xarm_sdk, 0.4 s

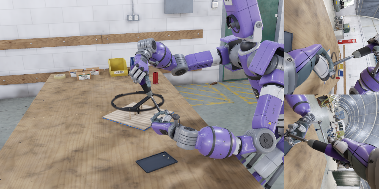R 675 129 318, 64 25 -72, -16 97 20, 0, tips 65 95 79, 21 38 84, 5 29 67, -12 25 53. L 554 136 192, -21 -93 29, -82 33 46, 0, tips 18 -40 106, 19 -52 107, 7 -45 63, -10 -43 56. Base. Camera 775 1213 646, -13 -94 -32, -99 15 -4
right.set_servo_cartesian([675.3, 129.2, 317.9, 164.7, 41.4, 179.1])
right.set_gripper_position(0)
right.move_thumb(65.5, 95.4, 79.2)
right.move_index(20.8, 38.0, 83.7)
right.move_middle(4.5, 28.6, 67.2)
right.move_ring(-11.5, 25.4, 53.3)
left.set_servo_cartesian([554.3, 136.3, 191.5, 58.1, -56.9, 14.5])
left.set_gripper_position(0)
left.move_thumb(18.1, -39.8, 106.0)
left.move_index(19.2, -51.6, 107.5)
left.move_middle(6.8, -45.0, 62.7)
left.move_ring(-10.1, -43.5, 55.6)
base.move(0.0, 0.0, 0.0)

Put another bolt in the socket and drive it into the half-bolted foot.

right.set_servo_cartesian([674.8, 129.4, 318.2, 164.6, 41.3, 178.9])
right.move_thumb(64.0, 95.7, 79.8)
right.move_index(21.0, 38.0, 78.0)
right.move_middle(4.7, 31.8, 59.5)
right.move_ring(-11.0, 28.8, 50.6)
left.set_servo_cartesian([553.4, 138.0, 191.3, 67.9, -59.9, 2.7])
left.move_thumb(19.9, -51.7, 98.8)
left.move_index(22.0, -40.7, 99.8)
left.move_middle(6.8, -44.3, 62.9)
left.move_ring(-10.1, -43.6, 55.6)
base.move(0.0, 0.1, 0.0)
